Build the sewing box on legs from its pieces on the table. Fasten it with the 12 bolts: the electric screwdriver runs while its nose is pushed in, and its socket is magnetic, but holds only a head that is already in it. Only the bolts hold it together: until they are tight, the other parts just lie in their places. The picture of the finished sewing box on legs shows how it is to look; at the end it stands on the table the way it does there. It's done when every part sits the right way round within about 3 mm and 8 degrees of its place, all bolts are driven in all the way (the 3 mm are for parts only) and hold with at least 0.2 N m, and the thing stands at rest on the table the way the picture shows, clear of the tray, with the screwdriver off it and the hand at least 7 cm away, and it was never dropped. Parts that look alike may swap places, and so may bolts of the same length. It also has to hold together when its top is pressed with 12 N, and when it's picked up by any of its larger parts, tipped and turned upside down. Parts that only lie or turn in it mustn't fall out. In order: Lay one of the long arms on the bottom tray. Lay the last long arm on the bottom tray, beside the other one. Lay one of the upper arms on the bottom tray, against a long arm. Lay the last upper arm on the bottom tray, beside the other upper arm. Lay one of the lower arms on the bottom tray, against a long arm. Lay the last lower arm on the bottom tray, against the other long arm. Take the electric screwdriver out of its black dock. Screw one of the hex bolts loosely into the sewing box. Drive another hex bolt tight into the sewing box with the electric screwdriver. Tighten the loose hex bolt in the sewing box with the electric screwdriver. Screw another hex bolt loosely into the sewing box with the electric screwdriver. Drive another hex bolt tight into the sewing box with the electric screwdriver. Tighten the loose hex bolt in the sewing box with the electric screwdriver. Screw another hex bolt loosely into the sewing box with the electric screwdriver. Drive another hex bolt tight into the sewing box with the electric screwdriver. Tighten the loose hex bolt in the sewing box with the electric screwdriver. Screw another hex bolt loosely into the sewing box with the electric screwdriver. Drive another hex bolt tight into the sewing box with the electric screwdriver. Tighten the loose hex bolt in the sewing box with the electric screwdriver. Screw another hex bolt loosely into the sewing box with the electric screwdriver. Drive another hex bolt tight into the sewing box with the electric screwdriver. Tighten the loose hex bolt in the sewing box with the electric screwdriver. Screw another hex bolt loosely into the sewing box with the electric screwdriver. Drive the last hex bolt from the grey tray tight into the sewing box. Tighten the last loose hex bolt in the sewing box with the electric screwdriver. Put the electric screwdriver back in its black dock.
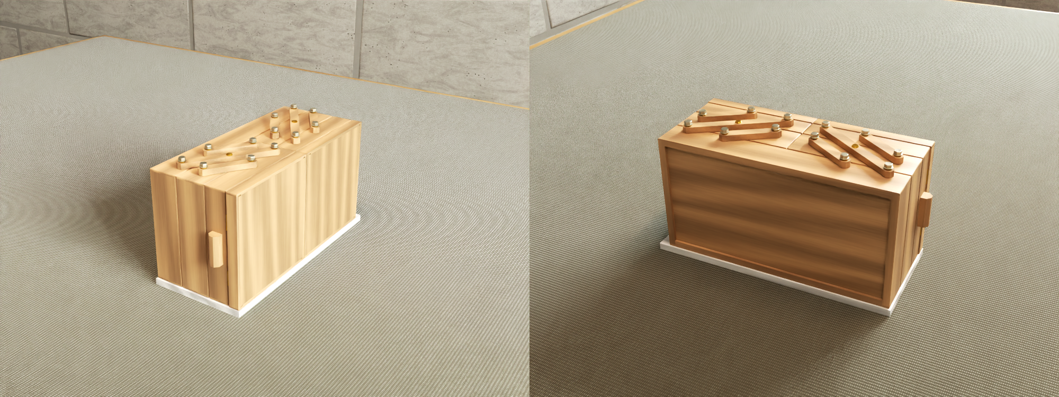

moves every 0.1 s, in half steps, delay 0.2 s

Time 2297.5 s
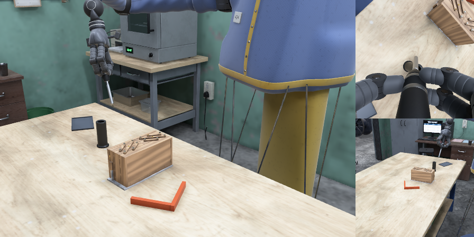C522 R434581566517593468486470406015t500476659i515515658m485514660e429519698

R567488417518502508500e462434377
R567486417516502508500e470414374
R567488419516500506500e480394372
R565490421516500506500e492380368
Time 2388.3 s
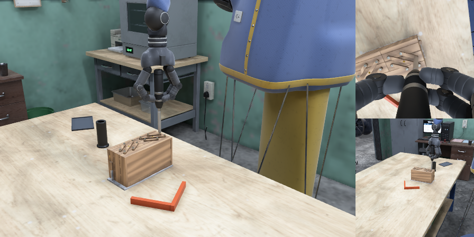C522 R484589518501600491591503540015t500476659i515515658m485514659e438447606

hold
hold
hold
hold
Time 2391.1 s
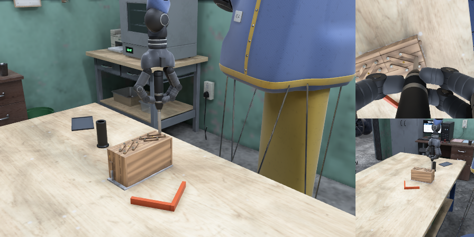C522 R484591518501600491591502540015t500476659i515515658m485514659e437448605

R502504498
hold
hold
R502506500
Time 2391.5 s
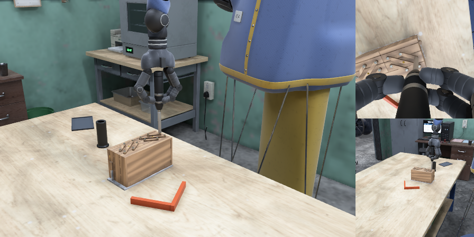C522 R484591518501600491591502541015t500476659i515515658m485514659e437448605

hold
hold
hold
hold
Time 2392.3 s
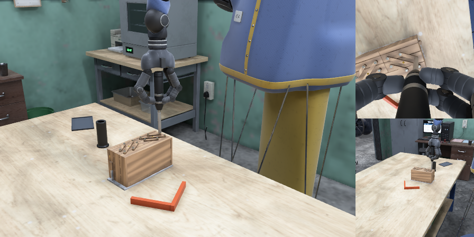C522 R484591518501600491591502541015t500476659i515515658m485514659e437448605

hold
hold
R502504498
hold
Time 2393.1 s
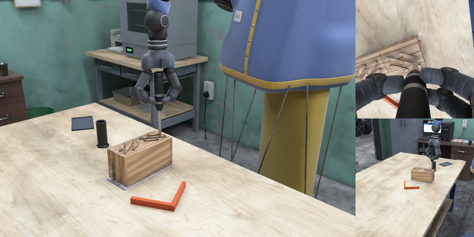C522 R484591518501600492591502541015t500476659i515515658m485514659e437448605

hold
hold
hold
R502506500
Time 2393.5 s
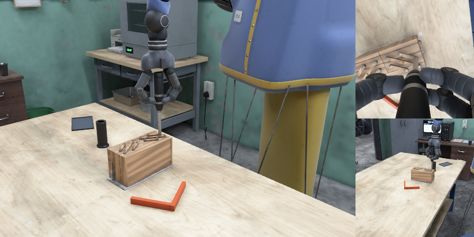C522 R484592518501600491591502541015t500476659i515515658m485514659e437448605

Ri500492496
hold
hold
hold
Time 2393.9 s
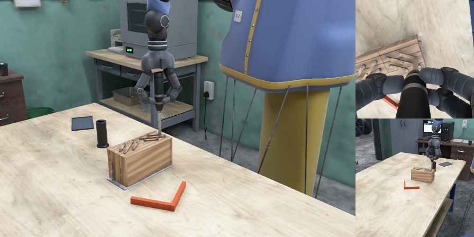C522 R484592518501600491591502541015t500477659i515515658m485514659e437449605

hold
hold
hold
hold
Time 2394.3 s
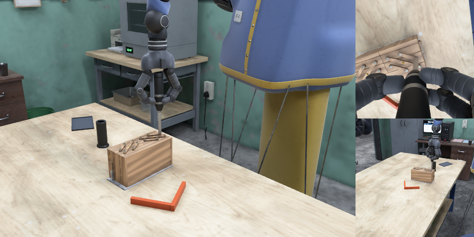C522 R484592518501600491591502541015t500477659i515515658m485514659e437449605

hold
hold
Rm500491496
hold
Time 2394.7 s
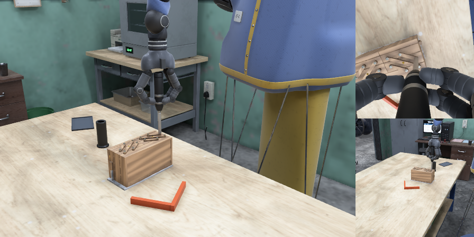C522 R484592518501600491591502541015t500477659i515515658m485514659e437449605

hold
hold
hold
hold
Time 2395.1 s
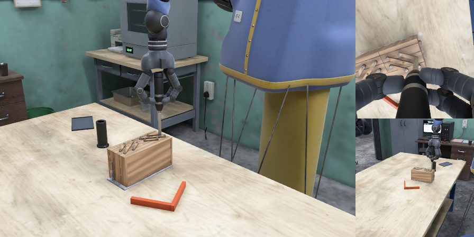C522 R484592518501600491591502541015t500477659i515515658m485514659e437449605

hold
hold
hold
hold
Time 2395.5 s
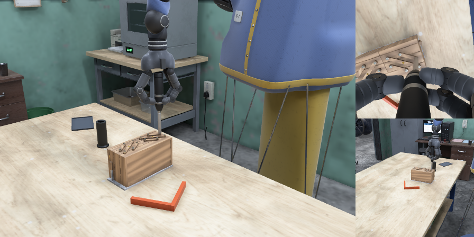C522 R484592518501600491591502541015t500477659i515515658m485514659e437449605

hold
hold
hold
hold
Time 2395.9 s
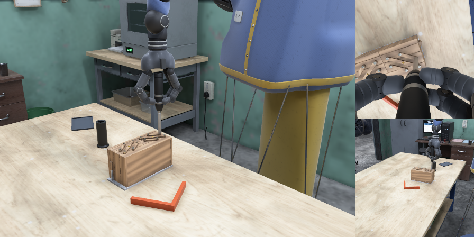C522 R484592518501600491591502541015t500477659i515515658m485514659e437449605

hold
hold
hold
hold
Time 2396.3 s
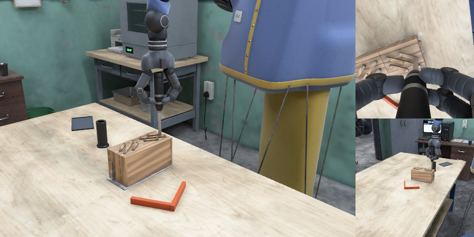C522 R484592518501600491591502541015t500477659i515515658m485514659e437449605

hold
hold
hold
hold
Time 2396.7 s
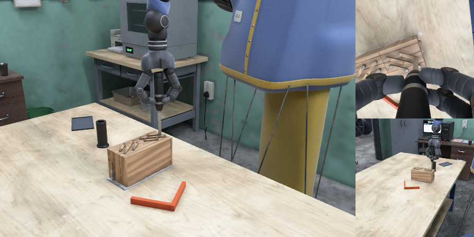C522 R484592518501600491591502541015t500477659i515515658m485514659e437449605

hold
hold
hold
hold
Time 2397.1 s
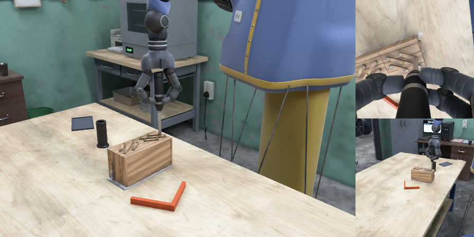C522 R484592518501600491591502541015t500477659i515515658m485514659e437449605

hold
hold
hold
hold
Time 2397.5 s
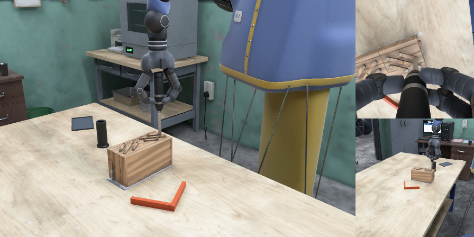C522 R484592518501600491591502541015t500477659i515515658m485514659e437449605

hold
hold
hold
hold
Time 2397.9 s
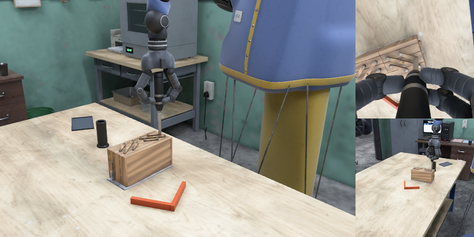C522 R484592518501600491591502541015t500477659i515515658m485514659e437449605

hold
hold
hold
hold
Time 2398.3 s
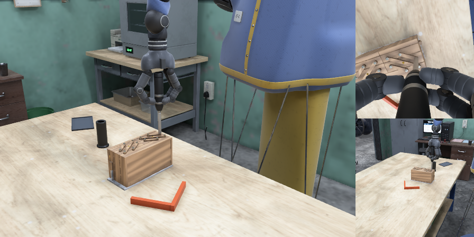C522 R484592518501600491591502541015t500477659i515515658m485514659e437449605

hold
hold
hold
hold
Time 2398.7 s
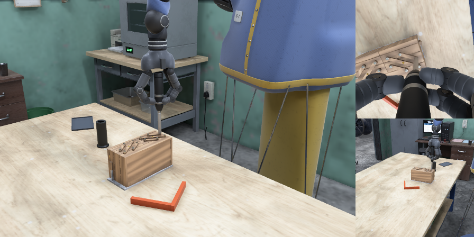C522 R484592518501600491591502541015t500477659i515515658m485514659e437449605

hold
hold
hold
hold
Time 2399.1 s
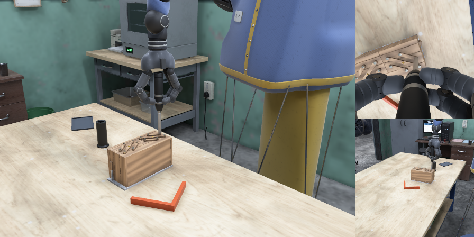C522 R484592518501600491591502541015t500477659i515515658m485514659e437449605

hold
hold
hold
hold
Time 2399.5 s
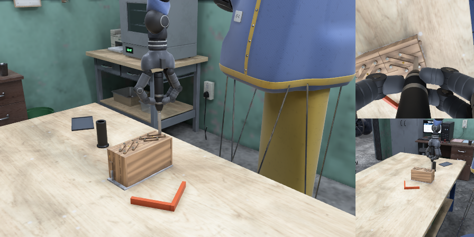C522 R484592518501600491591502541015t500477659i515515658m485514659e437449605

hold
hold
hold
hold
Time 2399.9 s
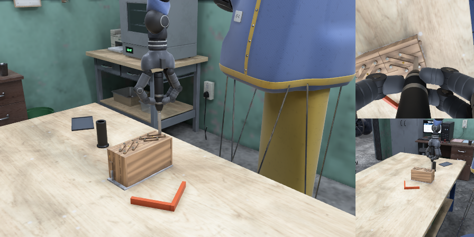C522 R484592518501600491591502541015t500477659i515515658m485514659e437449605

hold
hold
hold
hold
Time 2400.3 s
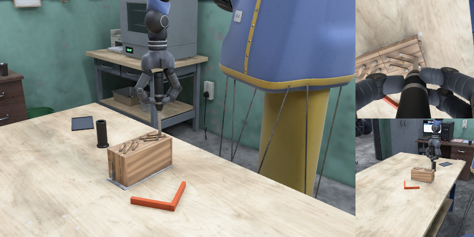C522 R484592518501600491591502541015t500477659i515515658m485514659e437449605

hold
R502502498502500500500
R500500498502500498500
R492500494504500490500e494510508
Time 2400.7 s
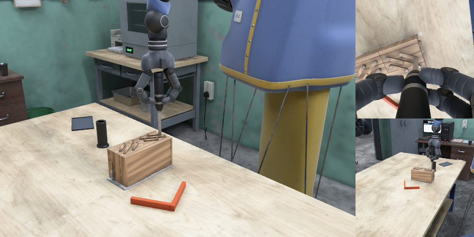C522 R484592518501600492591502541015t500477659i515515658m485514659e437448605

R482502490508500482500
R474506488512500474500
R468508486516500470500
R468510484514500470500
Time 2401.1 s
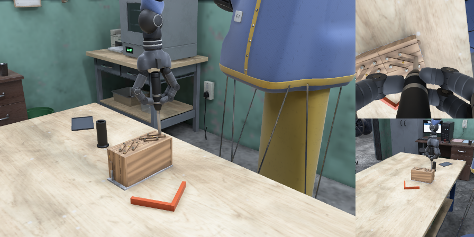C522 R481591517511599496591492541015t500477659i515515658m485514659e435452607

R474510484512500472500m500491497
R482506490510500480500
R490502492508500488500t500512494
R500492494
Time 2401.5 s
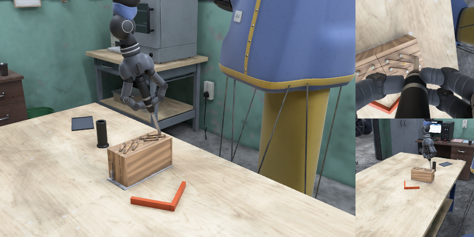C522 R475593514532595506586468539015t500476659i515515658m485514659e432459605

R508482494m500491496
R512470492496500506500e510478502
R514466490496500510500
R510476494
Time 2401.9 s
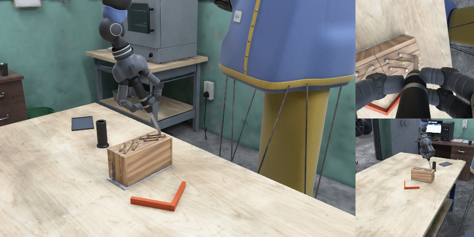C522 R475590512534594508586466539015t500476659i515515658m485514660e434457604

hold
hold
hold
hold
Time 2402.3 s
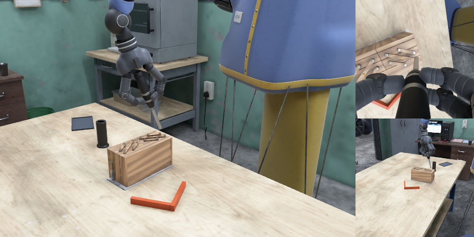C522 R476587512531595507587468539015t500476659i515515658m485514660e435455604

hold
hold
hold
hold
hold
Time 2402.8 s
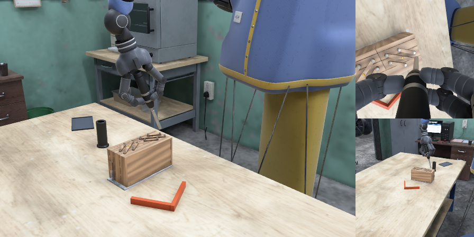C522 R476587512532595507587468539015t500476659i515515658m485514660e435455604

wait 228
R498492504498500502500
R484484514498500504500
R468474528496500508500
R453466541496500510500
R443464551496500512500e501464564
